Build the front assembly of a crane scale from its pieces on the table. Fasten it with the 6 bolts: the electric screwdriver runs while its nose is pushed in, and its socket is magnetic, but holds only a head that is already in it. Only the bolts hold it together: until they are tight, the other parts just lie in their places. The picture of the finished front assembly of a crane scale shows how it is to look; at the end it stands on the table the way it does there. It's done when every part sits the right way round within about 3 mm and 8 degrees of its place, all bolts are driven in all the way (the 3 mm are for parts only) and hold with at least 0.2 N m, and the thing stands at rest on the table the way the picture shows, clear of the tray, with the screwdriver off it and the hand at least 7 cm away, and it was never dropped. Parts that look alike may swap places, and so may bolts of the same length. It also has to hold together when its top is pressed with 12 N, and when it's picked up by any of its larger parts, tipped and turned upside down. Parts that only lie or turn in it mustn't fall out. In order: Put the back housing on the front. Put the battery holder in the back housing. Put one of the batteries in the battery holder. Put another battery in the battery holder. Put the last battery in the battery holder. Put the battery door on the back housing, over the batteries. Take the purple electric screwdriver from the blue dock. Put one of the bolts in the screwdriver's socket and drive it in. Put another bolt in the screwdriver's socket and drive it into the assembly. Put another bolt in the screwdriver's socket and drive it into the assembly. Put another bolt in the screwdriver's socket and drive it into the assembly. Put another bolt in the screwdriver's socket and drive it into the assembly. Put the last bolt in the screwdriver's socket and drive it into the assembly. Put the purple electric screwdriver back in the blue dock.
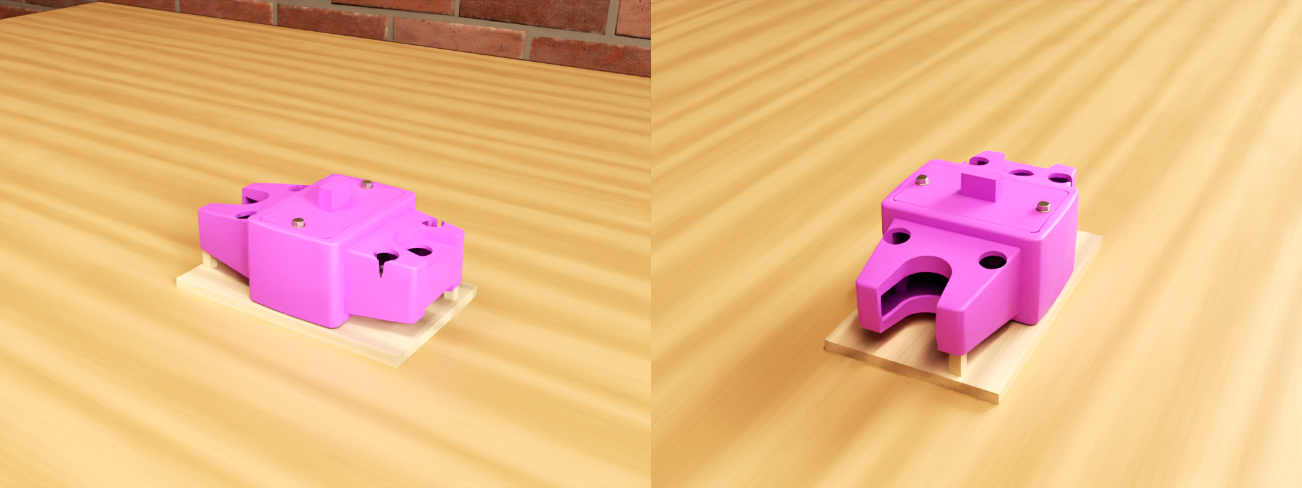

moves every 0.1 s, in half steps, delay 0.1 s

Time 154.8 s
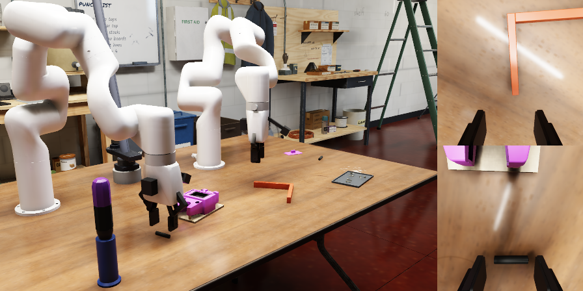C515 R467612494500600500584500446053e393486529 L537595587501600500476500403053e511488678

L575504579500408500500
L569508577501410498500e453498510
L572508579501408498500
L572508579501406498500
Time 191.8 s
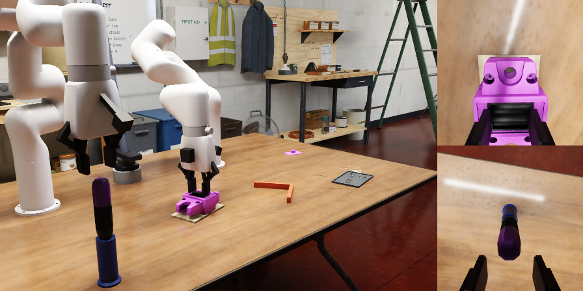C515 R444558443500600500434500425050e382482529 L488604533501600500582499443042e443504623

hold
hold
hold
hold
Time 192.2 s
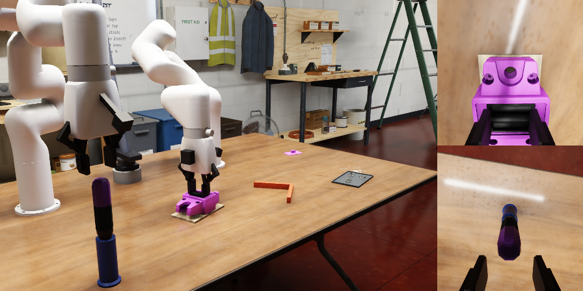C515 R444558443500600500434500425050e382482529 L487605533500600501582500442042e444504621

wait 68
L500500500500500500514
L500500500500500500506
hold
hold
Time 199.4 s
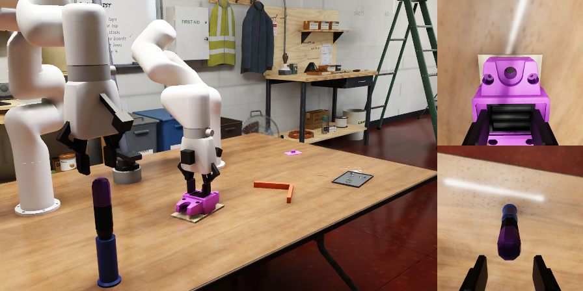C515 R444558443500600500434500425050e382482529 L487605533500600501582500442051e444504621

hold
hold
hold
L502484501500496500500
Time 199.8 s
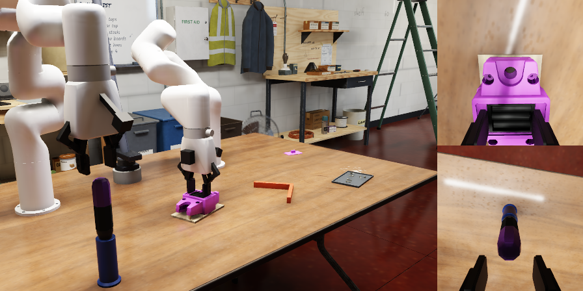C515 R444558443500600500434500425050e382482529 L487605533500600501582500442048e444504621

L503460503500492500500
L520446520500478500500e499488528
L546452547500462500472
L571466574500446500500
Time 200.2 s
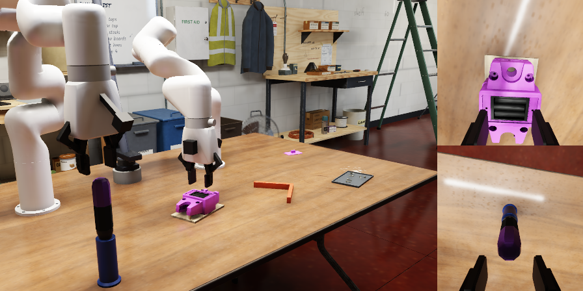C515 R444558443500600500434500425050e382482529 L490597536501600501587500452048e444503625

L579478580500440500500
L582492586502436501500
L585500582502432501500
L583504581501432498500
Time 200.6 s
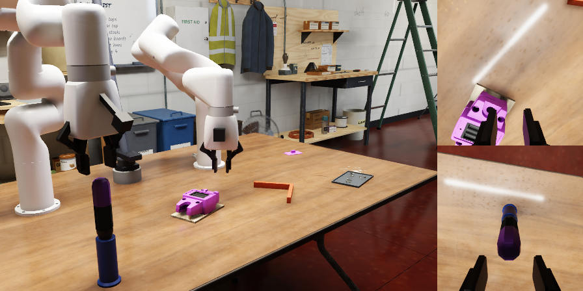C515 R444558443500600500434500425050e382482529 L507593552500600500600500493024e442502631

L582504583501432498500
L582502586500432500500
L582502586502432501500
L581504587502434501500
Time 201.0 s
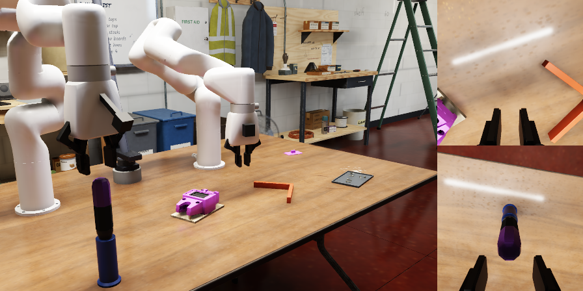C515 R444558443500600500434500425050e382482529 L524594569500600500591500541020e439505630

L577506586501436498500e511506462
L572506588501440498500
L571504589501440498500
L570506594500442500500
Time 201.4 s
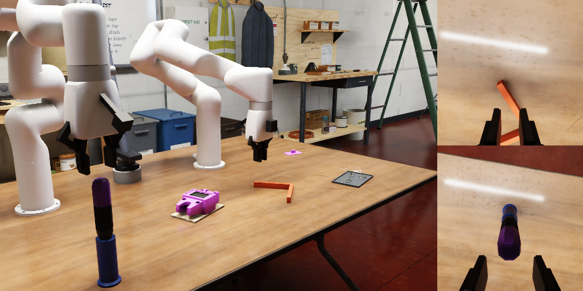C515 R444558443500600500434500425050e382482529 L539595587500600501564500577020e441507622

L567508597500446500500e538494449
L562508600500450500500
L559506600501452498500
L558506602501454498500e563482457
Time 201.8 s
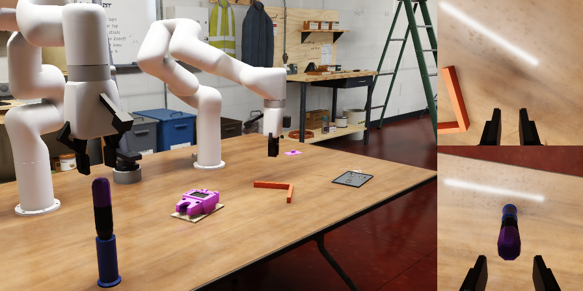C515 R444558443500600500434500425050e382482529 L553596607499600500531500595020e449506612

L555506605501458498500
L550506605500464500500
L547506603501466498500e588472480
L545504604501468498500
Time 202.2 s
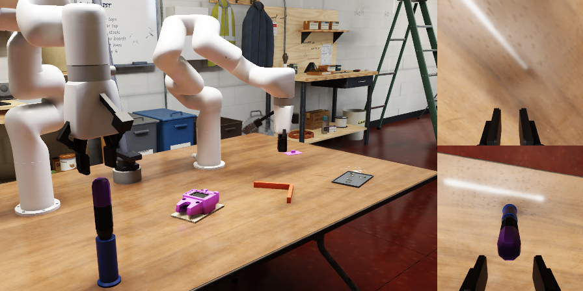C515 R444558443500600500434500425050e382482529 L564597629499600500502500600020e465501603

L541504603501472498500
L539504609501474498500
L536506606501478498500e594468528
L533510612501480498500
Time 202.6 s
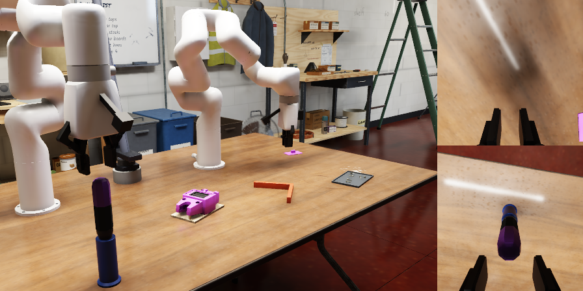C515 R444558443500600500434500425050e382482529 L572598651499600500481500598020e485495603

L533512612501482498500
L536516612503484500500
L539518609503486500500e588474588
L538526603501488498500
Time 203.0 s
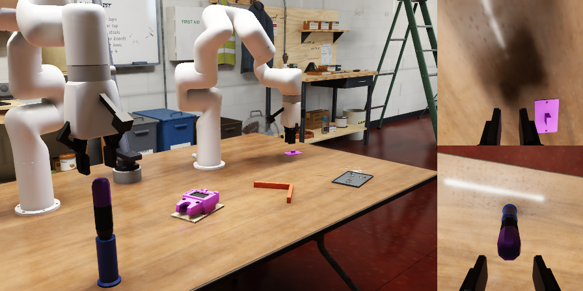C515 R444558443500600500434500425050e382482529 L579601674499600500469500595020e505488614

L535532595501490498500
L527540565501496498500
L517544533501498498500
L508538509
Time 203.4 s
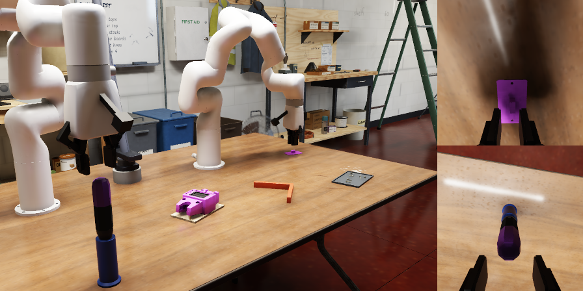C515 R444558443500600500434500425050e382482529 L584608691498600499463500593020e522487631

hold
hold
L500500497501500498500
hold
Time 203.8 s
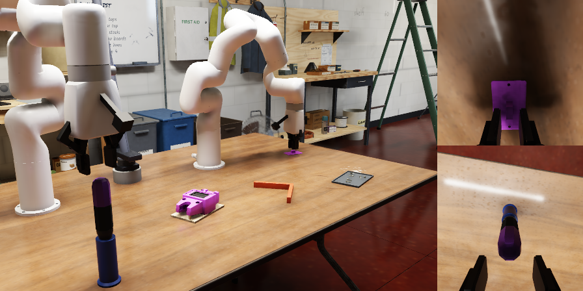C515 R444558443500600500434500425050e382482529 L585612692499600500463500593020e526489631

hold
hold
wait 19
L500506500
L499518502500498500500
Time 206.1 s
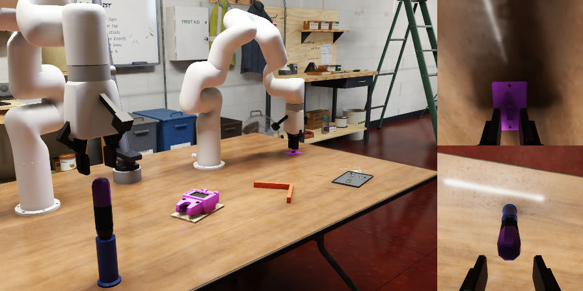C515 R444558443500600500434500425050e382482529 L585612691499600500463500593020e526489631

L499526502
L499520502
hold
L500502500
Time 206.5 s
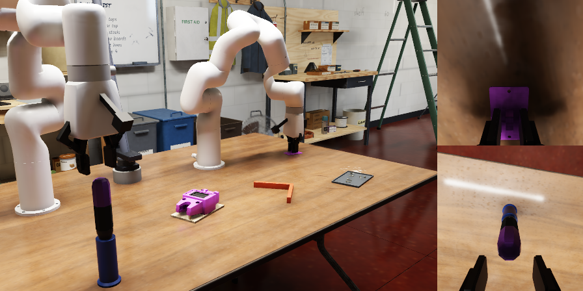C515 R444558443500600500434500425050e382482529 L585616692499600500462500593020e529491631

L500500500500500500480
hold
L500500500
hold
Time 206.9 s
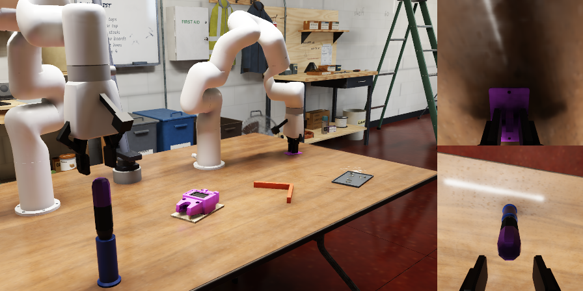C515 R444558443500600500434500425050e382482529 L585616692499600500462500593015e529491631

hold
hold
hold
hold
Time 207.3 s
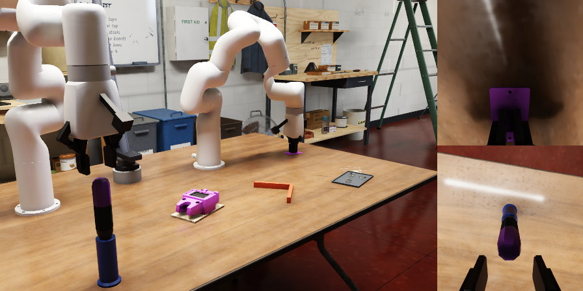C515 R444558443500600500434500425050e382482529 L585616692499600500462500593007e529491631

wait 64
L500486497500504500500
L498462493500510500500
L494440476500522500500
L483436446500536500500e409464496
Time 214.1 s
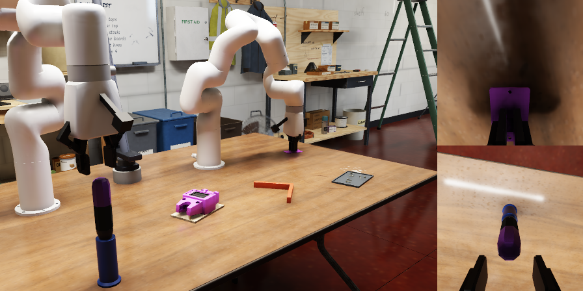C515 R444558443500600500434500425050e382482529 L585613691500600500465500594007e526489631

L473448414500548503500
L467462393500556503500
L464472388500560503500
L465478386499562502500
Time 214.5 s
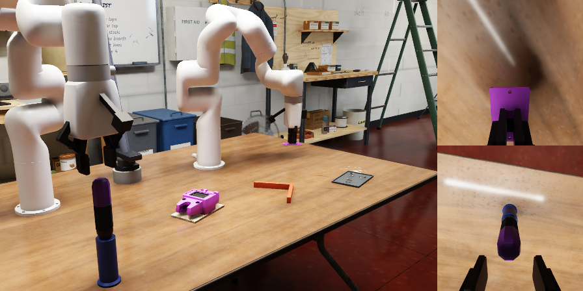C515 R444558443500600500434500425050e382482529 L580602676500600501496499600007e507484625

L467482385496566502500
L465486386497572503500
L462486387499576502500e403520481
L462490387499576502500
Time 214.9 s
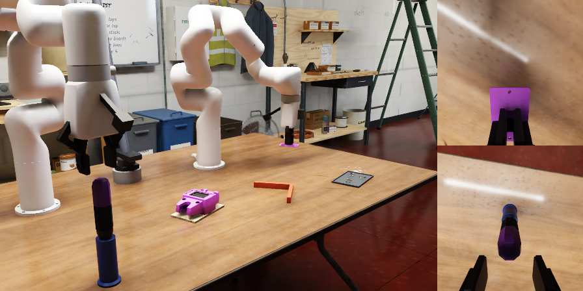C515 R444558443500600500434500425050e382482529 L573598653500600501541499591007e488489612

L460492390497578500500
L457492393497580500500e418516519
L451492390499582502500
L450492389499582502500e429512540
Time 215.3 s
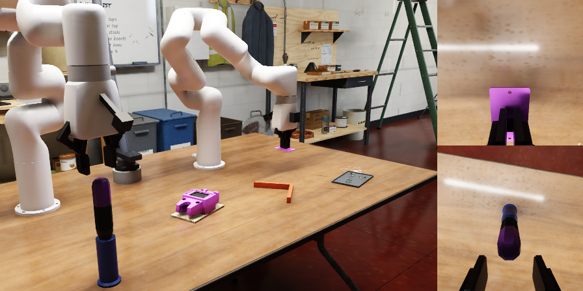C515 R444558443500600500434500425050e382482529 L565596631500600501582500557007e469493613

L447496392499584502500
L444496392499586502500
L442494395500586500500e462500551
L436490396498586499500
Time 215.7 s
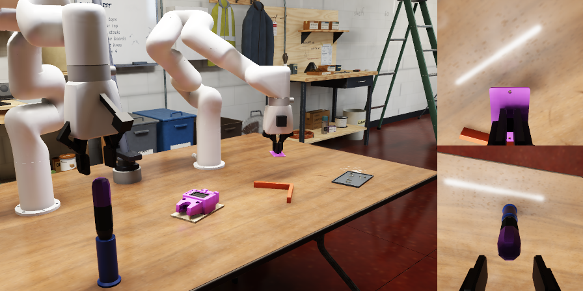C515 R444558443500600500434500425050e382482529 L554595609500600501600500502007e456495621

L432492401497584500500
L433494403499584502500e494490547
L428496405499584502500
L427494407500580500500e510484537
